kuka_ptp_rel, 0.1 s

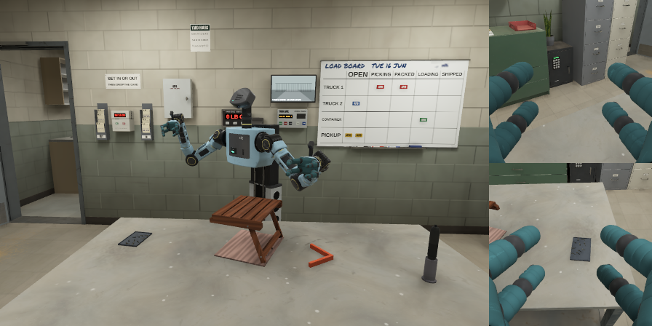R joints 28 44 28 126 93 -91 82, 448 -277 495, 66 67 -34, 71 -70 -1, 45, tips 18 -31 131, 19 31 131, -19 31 131, -19 -31 131. L joints -5 46 61 88 83 -47 49, 450 716 420, 96 26 0, 26 -96 0, 56, tips 19 36 131, 19 -36 131, -19 -36 131, -19 36 131. Torso joints 718. Base. Camera 1246 1348 625, -64 -74 -18, -76 65 0

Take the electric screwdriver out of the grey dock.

R: PTP_REL {A1 -0.09, A2 -0.06, A3 0.06, A4 -0.30, A5 0.00, A6 -0.02, A7 -0.30}
R: GRIP(45.6)
L: PTP_REL {A1 -0.04, A2 -0.01, A3 -0.16, A4 0.27, A5 -0.25, A6 0.13, A7 0.31}
L: GRIP(56.2)
SET_base({forward -15.7, left 16.2, turn_left 1.15})
